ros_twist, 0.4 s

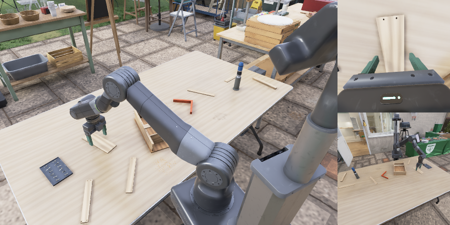R 645 325 794, 0 0 -100, 51 -86 0, 87. Base. Camera -320 372 1645, 71 -35 -61, -44 -90 0

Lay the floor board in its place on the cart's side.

twist: {linear: {x: -0.001, y: 0.003, z: -0.040}, angular: {x: 0.00, y: 0.00, z: 0.00}}
gripper: {position: 0.087}
cmd_vel: {linear: {x: 0.000, y: 0.000}, angular: {z: 0.000}}
